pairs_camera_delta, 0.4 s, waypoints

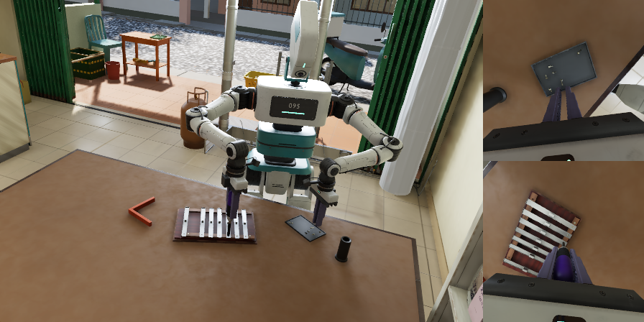R -38 191 1387, -10 88 46, 39 46 -80, 30. L 315 252 1552, -9 88 46, -39 -46 80, 12. Base. Camera 1703, 9 -88 -46

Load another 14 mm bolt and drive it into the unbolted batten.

R: position x=-1 y=-9 z=+21 rotation rx=-12.3 ry=-0.6 rz=-1.3 grip=-10 | L: position x=+0 y=+0 z=+0 | base forward=+0 left=+0 turn_left=+0.0
